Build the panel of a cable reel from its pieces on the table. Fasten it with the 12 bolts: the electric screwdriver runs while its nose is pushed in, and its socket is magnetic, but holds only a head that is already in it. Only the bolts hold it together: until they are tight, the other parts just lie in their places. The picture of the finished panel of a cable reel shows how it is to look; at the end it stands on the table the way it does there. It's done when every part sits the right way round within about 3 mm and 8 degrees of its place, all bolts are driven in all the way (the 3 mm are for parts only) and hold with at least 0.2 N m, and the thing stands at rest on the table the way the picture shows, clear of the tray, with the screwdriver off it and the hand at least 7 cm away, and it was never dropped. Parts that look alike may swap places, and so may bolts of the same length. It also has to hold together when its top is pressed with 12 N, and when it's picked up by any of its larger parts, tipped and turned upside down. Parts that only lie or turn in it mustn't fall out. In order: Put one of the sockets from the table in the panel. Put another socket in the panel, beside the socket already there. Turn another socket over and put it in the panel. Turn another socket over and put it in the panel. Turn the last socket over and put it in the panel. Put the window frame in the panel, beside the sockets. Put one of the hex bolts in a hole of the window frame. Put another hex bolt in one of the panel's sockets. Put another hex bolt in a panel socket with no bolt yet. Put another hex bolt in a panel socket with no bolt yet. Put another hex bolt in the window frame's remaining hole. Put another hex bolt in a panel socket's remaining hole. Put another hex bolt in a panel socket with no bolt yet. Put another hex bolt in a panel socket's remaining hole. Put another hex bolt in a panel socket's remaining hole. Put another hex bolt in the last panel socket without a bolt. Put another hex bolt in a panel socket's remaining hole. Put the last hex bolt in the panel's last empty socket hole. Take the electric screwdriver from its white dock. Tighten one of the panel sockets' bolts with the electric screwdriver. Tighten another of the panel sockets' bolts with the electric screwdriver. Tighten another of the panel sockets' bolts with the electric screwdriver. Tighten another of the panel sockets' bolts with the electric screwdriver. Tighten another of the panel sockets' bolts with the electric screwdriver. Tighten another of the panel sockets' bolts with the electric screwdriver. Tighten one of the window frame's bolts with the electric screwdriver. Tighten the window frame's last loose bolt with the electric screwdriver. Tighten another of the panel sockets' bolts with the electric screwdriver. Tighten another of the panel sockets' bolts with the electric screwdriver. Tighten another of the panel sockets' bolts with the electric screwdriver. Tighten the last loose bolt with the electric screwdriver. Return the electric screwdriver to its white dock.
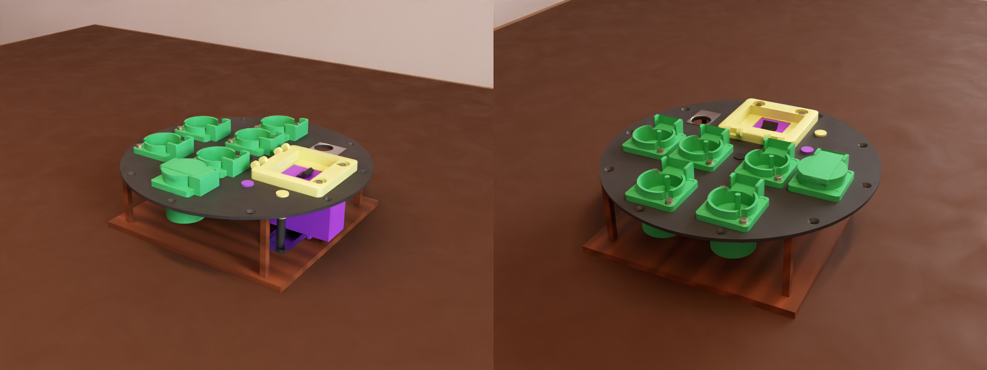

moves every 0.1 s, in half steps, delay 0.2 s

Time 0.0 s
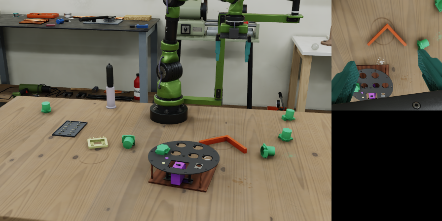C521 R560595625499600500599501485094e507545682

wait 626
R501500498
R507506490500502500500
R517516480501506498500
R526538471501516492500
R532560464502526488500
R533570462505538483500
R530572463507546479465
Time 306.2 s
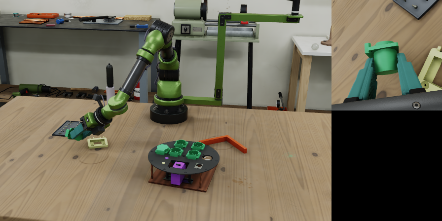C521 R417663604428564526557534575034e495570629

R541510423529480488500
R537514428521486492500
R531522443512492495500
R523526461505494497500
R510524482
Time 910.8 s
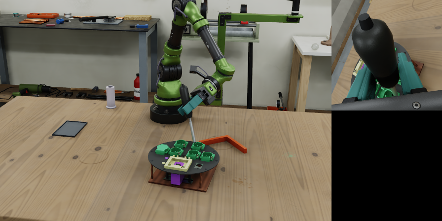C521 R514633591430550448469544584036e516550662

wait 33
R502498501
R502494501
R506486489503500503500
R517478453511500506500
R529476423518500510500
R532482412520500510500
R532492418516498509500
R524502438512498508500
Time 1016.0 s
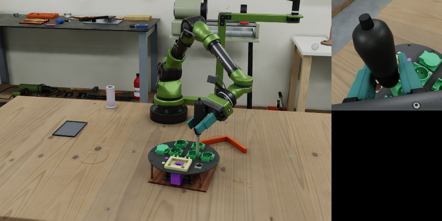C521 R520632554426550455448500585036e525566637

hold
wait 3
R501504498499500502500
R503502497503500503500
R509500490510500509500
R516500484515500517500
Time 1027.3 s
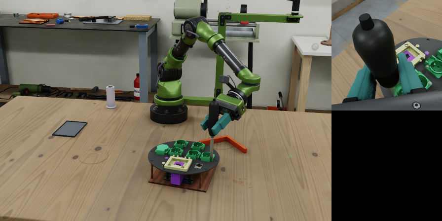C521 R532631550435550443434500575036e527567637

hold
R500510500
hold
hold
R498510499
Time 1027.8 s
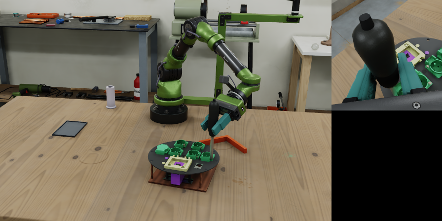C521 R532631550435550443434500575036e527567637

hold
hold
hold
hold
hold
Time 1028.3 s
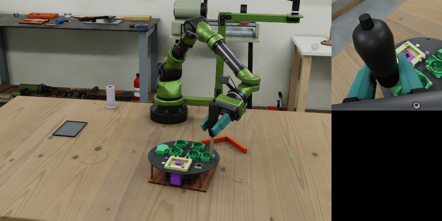C521 R532632550435550443434500575036e527567637

hold
R498510499
hold
hold
hold
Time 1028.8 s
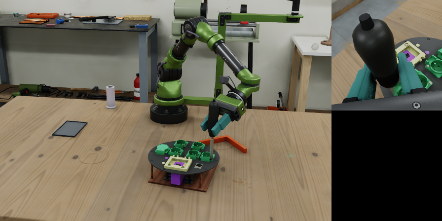C521 R532632550435551443434500575036e527567637

hold
hold
hold
hold
hold
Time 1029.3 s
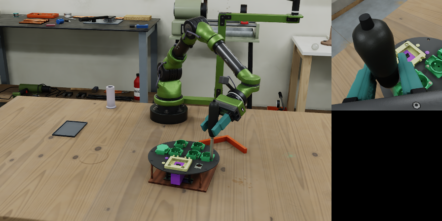C521 R532632550435550443433500575036e527567637

hold
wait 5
R500506500
R501504498501500503500
R506502495505500506500
R512502489511500512500
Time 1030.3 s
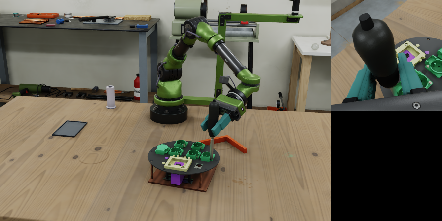C521 R532632550435550443434500575036e527567637

R516504482517500518500
R521506481521500521500
R521508481520500523500
R521508481520498523500
R518508483519498521500
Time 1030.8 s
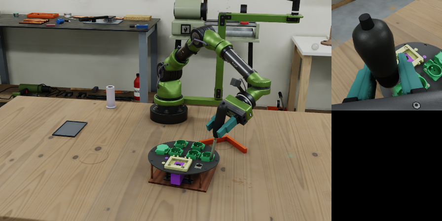C521 R536631546427547450436480574036e533574633

R516508484517498518500
R514506488514498515500
R509504492509500511500
R506500495505500506500
R503496499
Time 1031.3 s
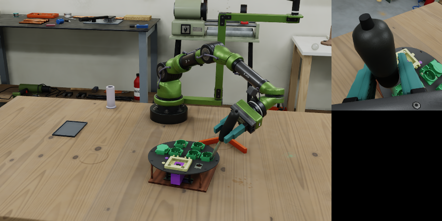C521 R541633542420542457441459569036e542588629

R502494501
hold
hold
hold
hold
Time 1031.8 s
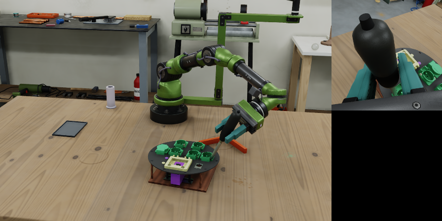C521 R541632542419541457442457569036e544590628

hold
R500498500
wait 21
R500498500
R500494500
R497488501
R489484522494508498500
R478482543489518496500
R474480555485522495500
R473484559485524495500
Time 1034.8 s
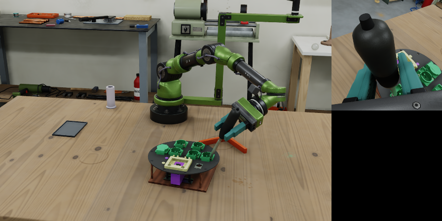C521 R540630544419541458443458571036e543588629

R475488559487524496500e486466517
R478492556487524496500
R480496548487520496500
R483500541489516496500
R487504529492512498500
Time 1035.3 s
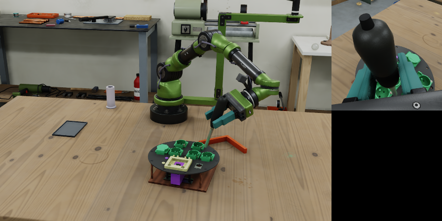C521 R533627559413540470457472586036e540577635

R491510520496510499500
R496510511
R499508504
R500506500
R498506499
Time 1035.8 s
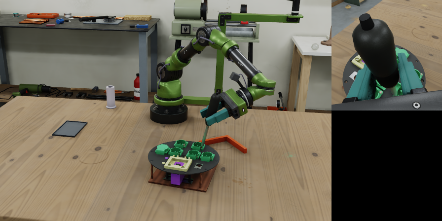C521 R530628566411540476466478591036e539574637

hold
R499502504
R496502507498500499500
R493500508495500494500
R491500508494500492500
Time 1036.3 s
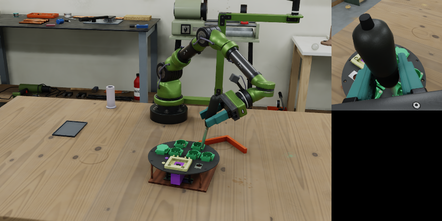C521 R530630566411539476466478591036e539574637

R492500506494500492500
R492498506492502491500
R492498506490502491500
R489498509489500488500
R488498511489500488500
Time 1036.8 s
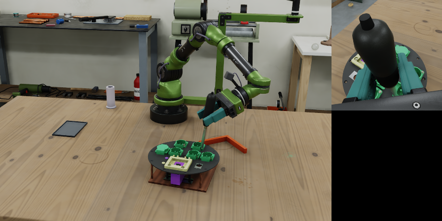C521 R528630568414544474465486592036e535570638

R490500512489500488500
R493502508492500491500
R496500505495500494500
hold
hold
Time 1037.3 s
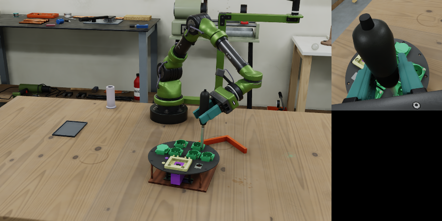C521 R525630570419550469464499593036e529564642

hold
hold
hold
hold
hold
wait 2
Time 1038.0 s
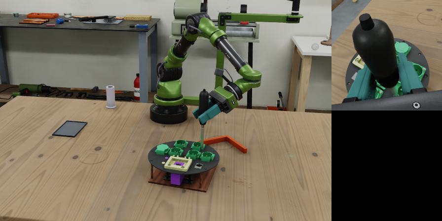C521 R525630571419550469464500593036e529564642

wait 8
R500500500
R500502500
R500504500
R499508502
R499512502
R499512502
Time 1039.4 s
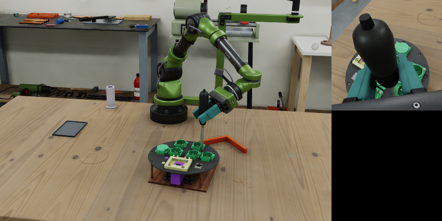C521 R525630570419550469464500593036e529564642

R499512502
hold
R500510500
hold
hold
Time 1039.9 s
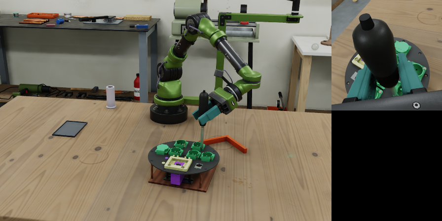C521 R525631571419550469464500593036e529564642

hold
R500510500
hold
R499510502
hold
